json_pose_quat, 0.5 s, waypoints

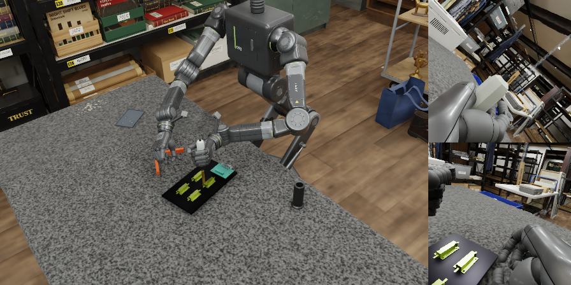R 631 178 87, 7 57 -82, 87 37 33, 2, tips 17 35 107, 18 60 108, 6 44 74, -10 40 66, -21 39 60. L 626 276 192, 96 -28 4, -28 -95 -14, 0, tips 34 -65 102, 20 -41 64, 5 -39 65, -10 -35 61, -22 -33 58. Base. Camera 1223 1295 1155, -46 -64 -61, -78 62 -5
{"right": {"position": [0.631, 0.178, 0.087], "rotation": [0.121, -0.488, -0.820, -0.274], "gripper": 0.002, "thumb": [0.017, 0.035, 0.107], "index": [0.018, 0.060, 0.108], "middle": [0.006, 0.044, 0.074], "ring": [-0.010, 0.040, 0.066], "little": [-0.021, 0.039, 0.060]}, "left": {"position": [0.626, 0.276, 0.192], "rotation": [0.055, 0.676, -0.146, 0.721], "gripper": 0.000, "thumb": [0.034, -0.065, 0.102], "index": [0.020, -0.041, 0.064], "middle": [0.005, -0.039, 0.065], "ring": [-0.010, -0.035, 0.061], "little": [-0.022, -0.033, 0.058]}, "base": [0.000, 0.000, 0.000]}

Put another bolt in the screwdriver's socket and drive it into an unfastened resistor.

{"right": {"position": [0.632, 0.178, 0.087], "gripper": 0.001, "thumb": [0.017, 0.035, 0.106], "index": [0.018, 0.059, 0.108], "ring": [-0.010, 0.041, 0.066]}, "left": {"position": [0.623, 0.276, 0.227], "rotation": [0.056, 0.673, -0.147, 0.722], "index": [0.021, -0.048, 0.057], "middle": [0.005, -0.047, 0.060], "ring": [-0.011, -0.043, 0.055], "little": [-0.022, -0.040, 0.050]}}
